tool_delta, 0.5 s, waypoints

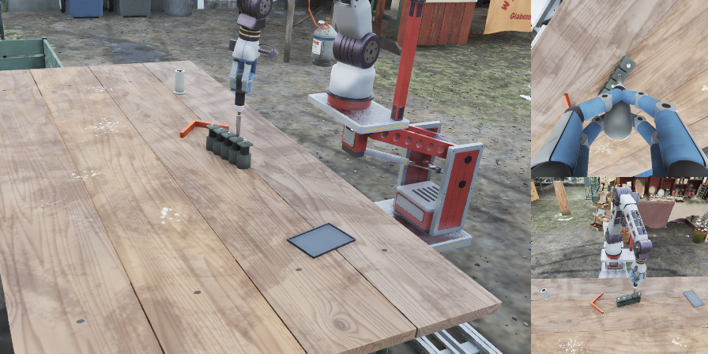R -33 541 1710, -10 99 3, -23 0 -97, 0, tips 21 -2 141, 18 8 142, -18 10 144, -18 -13 146. Base. Camera 1544, 3 44 90, 100 -7 0

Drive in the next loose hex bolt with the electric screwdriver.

R500500503t497520487i500464475m500462472r500545468
